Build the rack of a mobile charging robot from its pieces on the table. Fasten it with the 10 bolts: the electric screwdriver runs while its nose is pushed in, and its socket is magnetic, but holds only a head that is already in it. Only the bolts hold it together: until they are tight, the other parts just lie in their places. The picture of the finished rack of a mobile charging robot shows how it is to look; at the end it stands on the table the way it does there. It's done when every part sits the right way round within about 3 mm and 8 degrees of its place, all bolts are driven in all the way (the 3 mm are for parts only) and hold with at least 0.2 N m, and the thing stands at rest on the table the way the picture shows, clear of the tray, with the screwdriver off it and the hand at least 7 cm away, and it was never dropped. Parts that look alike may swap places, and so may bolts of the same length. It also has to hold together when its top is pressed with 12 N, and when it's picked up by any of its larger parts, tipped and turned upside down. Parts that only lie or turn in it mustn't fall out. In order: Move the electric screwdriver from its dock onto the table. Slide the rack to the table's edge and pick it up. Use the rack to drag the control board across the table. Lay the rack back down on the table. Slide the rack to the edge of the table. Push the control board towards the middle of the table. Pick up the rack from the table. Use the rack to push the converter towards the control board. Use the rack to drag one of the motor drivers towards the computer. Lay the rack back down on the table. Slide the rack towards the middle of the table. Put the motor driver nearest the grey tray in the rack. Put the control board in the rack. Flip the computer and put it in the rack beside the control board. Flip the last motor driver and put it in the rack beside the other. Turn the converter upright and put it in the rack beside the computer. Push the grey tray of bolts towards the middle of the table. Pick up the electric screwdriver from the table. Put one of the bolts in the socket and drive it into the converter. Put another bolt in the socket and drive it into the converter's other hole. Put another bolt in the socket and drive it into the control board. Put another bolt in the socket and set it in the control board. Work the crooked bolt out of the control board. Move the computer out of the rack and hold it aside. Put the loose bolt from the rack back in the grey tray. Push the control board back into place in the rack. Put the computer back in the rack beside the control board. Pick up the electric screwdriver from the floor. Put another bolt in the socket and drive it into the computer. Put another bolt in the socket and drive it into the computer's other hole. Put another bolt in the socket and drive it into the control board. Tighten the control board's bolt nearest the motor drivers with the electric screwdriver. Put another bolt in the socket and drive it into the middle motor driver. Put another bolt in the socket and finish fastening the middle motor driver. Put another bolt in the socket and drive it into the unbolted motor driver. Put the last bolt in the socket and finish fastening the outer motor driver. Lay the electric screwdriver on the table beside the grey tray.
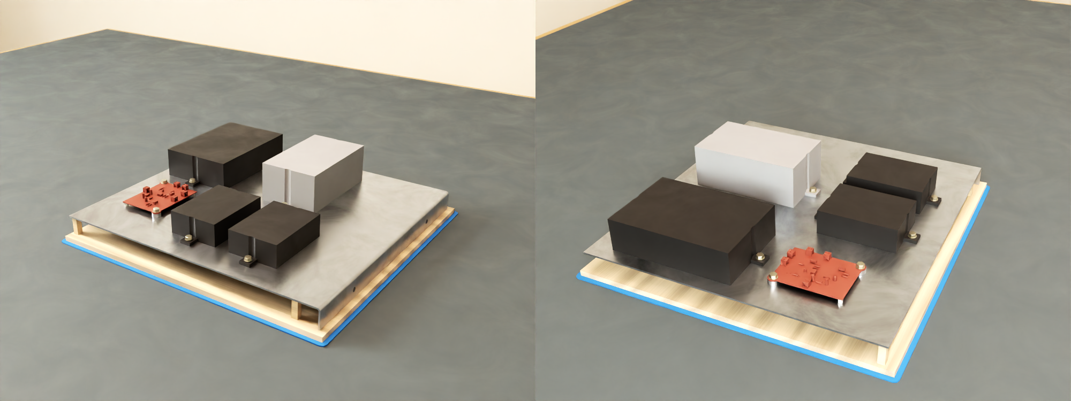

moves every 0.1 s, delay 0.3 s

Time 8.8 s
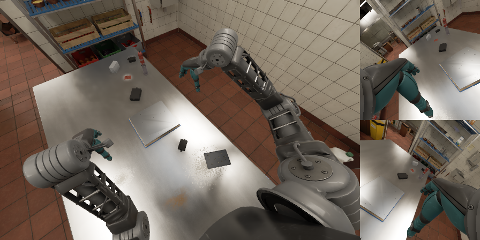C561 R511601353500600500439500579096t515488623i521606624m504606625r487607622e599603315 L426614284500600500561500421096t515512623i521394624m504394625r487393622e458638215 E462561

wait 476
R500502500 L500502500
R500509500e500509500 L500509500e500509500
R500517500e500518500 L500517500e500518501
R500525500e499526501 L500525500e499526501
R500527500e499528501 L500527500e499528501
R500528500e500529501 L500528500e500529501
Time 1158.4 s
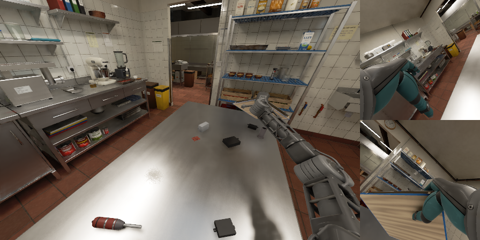C531 R635577448548561563535421550019t515520625i521554624m503553623r488552620e614590317 L382560260478587545535550421096t515512623i522394624m504394625r488393622e409550130 E454530

R500476501502500498500e495480500 L501480501e492474498
R500482501e495486500 L501486501e492481498
R500490501 Le492489498
Re496499500
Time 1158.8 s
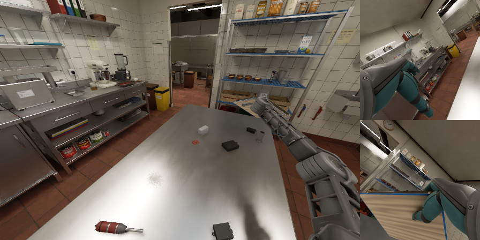C530 R636571445548561563535421551019t515520625i521554624m503553623r488552620e617584314 L385554256478587545535550421096t515512623i522394624m504394625r488393622e414544126 E454530

Rm502491495 Le497499499
hold
hold
hold
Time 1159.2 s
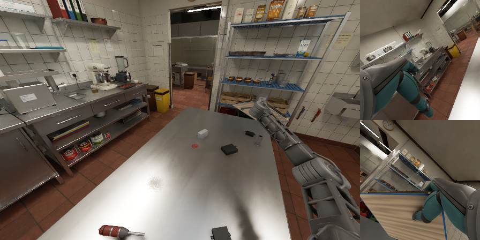C531 R636579445548561563535421550019t515520625i521554624m503553623r488552620e615590314 L384562258478587545535550421096t515512623i522394624m504394625r488393622e409549127 E454530

hold
hold
Rm499492495
B503501500
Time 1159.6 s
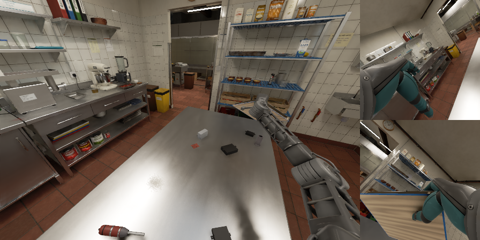C531 R632585445548561563535421550019t515520625i521554624m505553623r488552620e611597314 L380568258478587545535550421096t515512623i522394624m504394625r488393622e405555128 E454530

B514505500
B530509500
B544513501
B550515501
B547515501
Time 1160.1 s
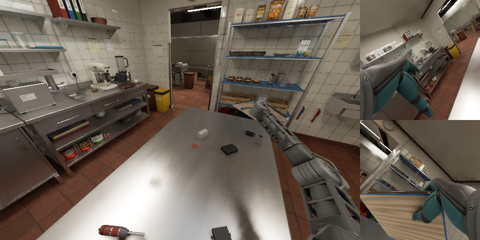C531 R632585445548561563535421550019t515520625i521554624m504553623r488552620e609597315 L379568258479587545535550421096t515512623i522394624m504394625r488393622e404555128 E454530

B536511500
B519506500
hold
Ri499474485
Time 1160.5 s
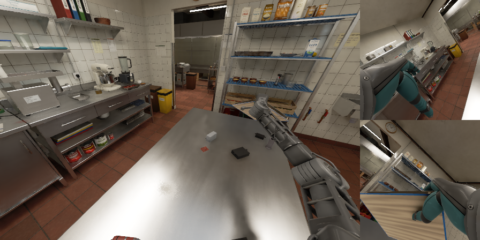C531 R639582442548561563535421550019t515520625i521554624m504553623r488552620e618594310 L386565255478586545534550421096t515512623i522394624m504394625r488393622e411552125 E454530

Rm501492496
hold
hold
hold
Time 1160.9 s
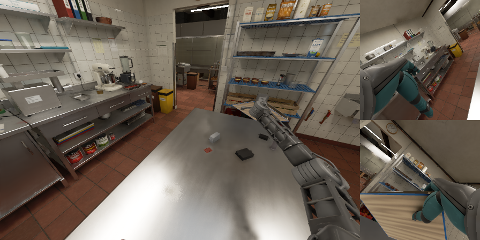C531 R636584443548561563535421551019t515520625i520554624m504553623r488552620e616596313 L386567254478587545535550421096t515512623i522394624m504394625r488393622e412554124 E454530

L501500501
hold
hold
Rm501493496
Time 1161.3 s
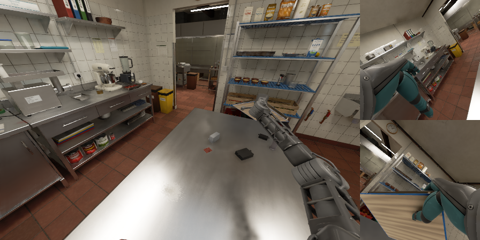C530 R638580444548561563535421550019t515520625i520554624m504553624r488551620e617592313 L386563257478587545535550421096t515512623i522394624m504394625r488393622e411550126 E454530

R500496501
hold
R500496501
Rt504550478
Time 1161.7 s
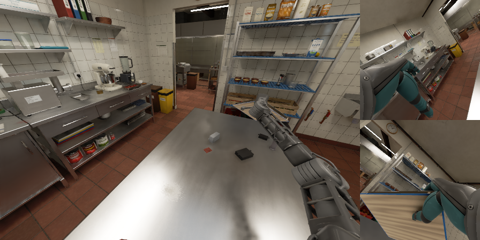C530 R638580444548561563535421550019t515520625i520554624m505553624r488551620e617592313 L386562257478587545535550421096t515512623i522394624m504394625r488393622e411550126 E454530

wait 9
Rm500494497
hold
Ri499475485
hold
hold
hold
hold
